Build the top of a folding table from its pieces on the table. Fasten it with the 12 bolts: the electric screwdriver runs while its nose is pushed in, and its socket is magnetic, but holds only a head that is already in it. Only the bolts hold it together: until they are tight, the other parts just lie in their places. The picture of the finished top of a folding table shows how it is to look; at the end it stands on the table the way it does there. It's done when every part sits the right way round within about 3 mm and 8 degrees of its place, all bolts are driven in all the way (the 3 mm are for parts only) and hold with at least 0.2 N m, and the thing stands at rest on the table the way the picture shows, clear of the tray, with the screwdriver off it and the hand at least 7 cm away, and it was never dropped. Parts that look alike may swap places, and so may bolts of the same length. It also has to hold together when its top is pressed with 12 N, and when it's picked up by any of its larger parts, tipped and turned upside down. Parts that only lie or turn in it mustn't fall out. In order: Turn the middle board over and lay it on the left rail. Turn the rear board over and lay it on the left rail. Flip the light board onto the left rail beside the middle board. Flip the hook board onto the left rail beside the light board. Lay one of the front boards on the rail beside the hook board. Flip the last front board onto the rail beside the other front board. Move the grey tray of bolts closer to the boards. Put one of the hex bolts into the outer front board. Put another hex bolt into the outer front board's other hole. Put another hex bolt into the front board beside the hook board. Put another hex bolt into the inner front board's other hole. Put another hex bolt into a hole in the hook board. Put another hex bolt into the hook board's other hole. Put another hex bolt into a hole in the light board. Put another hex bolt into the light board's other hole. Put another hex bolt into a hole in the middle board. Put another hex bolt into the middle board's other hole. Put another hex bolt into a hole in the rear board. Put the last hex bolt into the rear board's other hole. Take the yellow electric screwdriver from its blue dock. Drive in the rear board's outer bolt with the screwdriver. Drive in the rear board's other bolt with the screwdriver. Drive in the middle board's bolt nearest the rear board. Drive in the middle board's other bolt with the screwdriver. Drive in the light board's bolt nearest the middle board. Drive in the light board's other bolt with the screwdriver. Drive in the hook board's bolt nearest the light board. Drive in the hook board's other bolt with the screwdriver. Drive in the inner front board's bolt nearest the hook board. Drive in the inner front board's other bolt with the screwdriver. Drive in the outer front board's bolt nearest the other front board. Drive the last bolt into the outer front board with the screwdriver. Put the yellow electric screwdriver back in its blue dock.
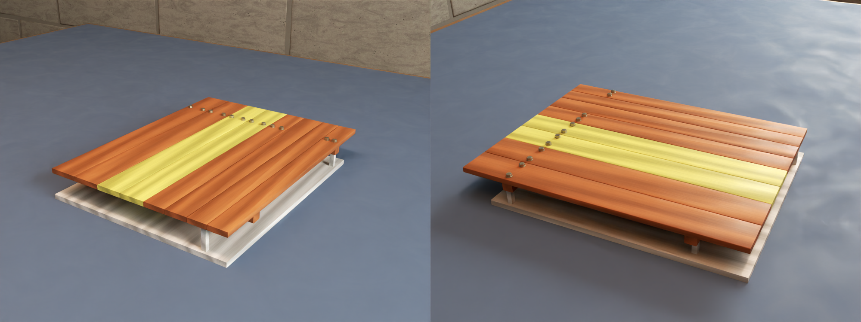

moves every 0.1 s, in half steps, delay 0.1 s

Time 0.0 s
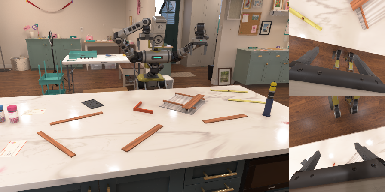C521 R505565686500600500598500522110e446544711 L610572677500600500402500478110e628549739

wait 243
R500498500 L500498500
R500490500e500490500 L500490500e500490500
R500476500e500476500 L500476500e500476500
R500464500e500462500 L500462500e500462500
R500454500e500452500 L500454500e501452501
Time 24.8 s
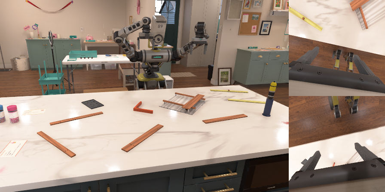C521 R505562686500600500598500522110e446541711 L610569677500600500402500478110e627547739

R500444500e499444499 L500446500e503444500
R500438500e499436499 L500438500e503436500
R500434500e497430497 L500432500e504430499
R501432501e493424493 L500430500e511426498
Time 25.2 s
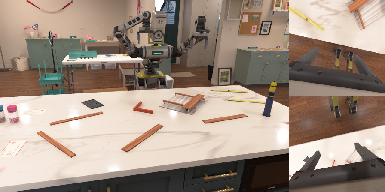C521 R505549685500600500598500522110e447527712 L611556677500600499402500478110e625532740

R500432500e491422490 L499432499e517424498
R500436500e485422484 L499436499e523424496
R500442500e484426476 L500442497e529426496
R500450500e480434472 L500452497e533432495
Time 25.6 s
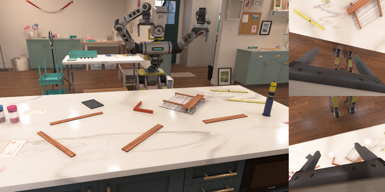C521 R505536686501600500598499522110e448517714 L610543677500600499402500478110e623523740

R500460500e480444469 L500462497e536442495
R500474500e479456468 L500472497e536454495
R501486499e482470471 L500486497e533468495
Re484482479 Le526482496
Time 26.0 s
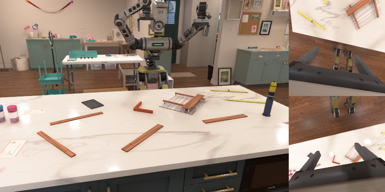C521 R505527686501600500598499522110e448508714 L610534677500600499402500478110e624514740

hold
hold
hold
hold
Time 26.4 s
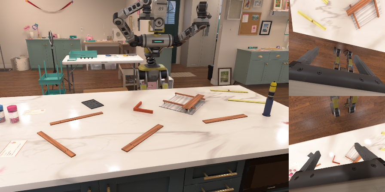C521 R505527686500600500598500522110e446506711 L611534677500600500402500478110e628511739

hold
L500500500
L501510499501498501500
L506526497501494501500
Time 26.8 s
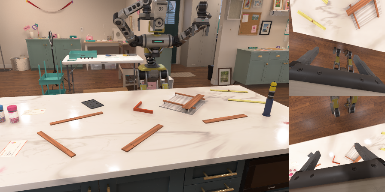C521 R505527686500600500598500522110e446506711 L611534677500600500402500478110e627511739

L510546496504488502500e523530496
R500500500 L514564498505484503500e530546492
L517580498507480505500e539556495
L520592504507476505500e543564499
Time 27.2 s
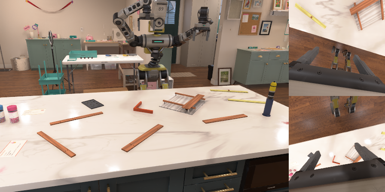C521 R505527686500600500598500522110e446506711 L613546676498600503405499469110e632517738

L519600510507472505500e545572508
L522606515505468503500e546580515
L523608522504466502500e547582525
L524608532503462503500e545582535
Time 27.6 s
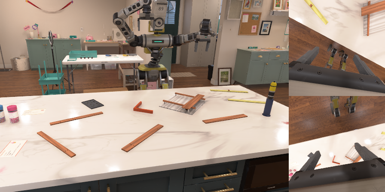C521 R505527686500600500598500522110e446506711 L618571680494600507416499446110e644537741

L525604540501460501500e542580543
L526596544501458499500e537574550
Re497496500 L524584545500458497500e532562554
L523574549499460496500e528554558
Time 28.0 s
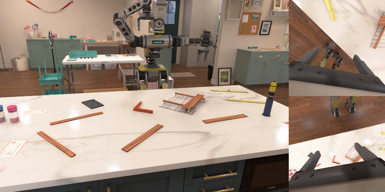C521 R505527686500600500598500522110e447506711 L623590687492600505434499425110e651550749

Re496496498 L523564549497462494500e522542561
L521554548499464493500e518536556
L519540542496470493500
L515534538496476493500e510520544
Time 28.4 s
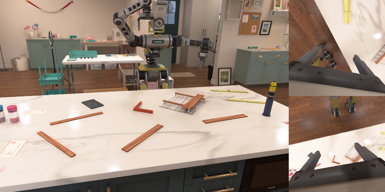C521 R505527686500600500598500522110e446506711 L628603698496600502457500410110e656559761

L511522530497480494500
L507516523500486497500
L505508512500492497500
hold
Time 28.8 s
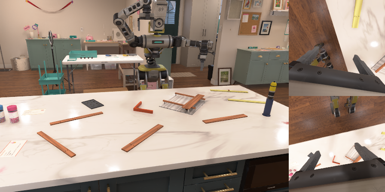C521 R505527686500600500598500522110e446506711 L630607704500600500469500405110e658562769

hold
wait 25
R500500497
R502504490500504500500
R510512478500510497500
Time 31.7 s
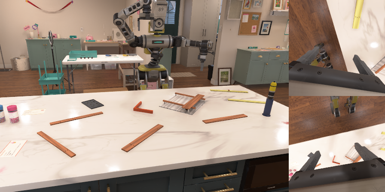C521 R505527685500600500598500522110e447506711 L630607704500600500470500405110e658562770

R515522463499514496500
R520532447499520496500e514522471
R525542435499526493500e521534460
R527554422499532493500e522544456
